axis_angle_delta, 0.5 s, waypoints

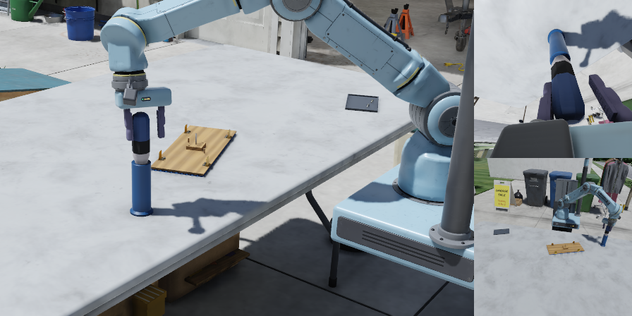R 513 442 172, -15 9 -98, -54 -84 0, 51. Base. Camera -459 1441 680, 54 -75 -37, -80 -60 4

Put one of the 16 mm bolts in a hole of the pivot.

position: 0.2 0.2 0.3; rotation: -0.93 -0.21 -0.31 0.1; gripper: 5.0
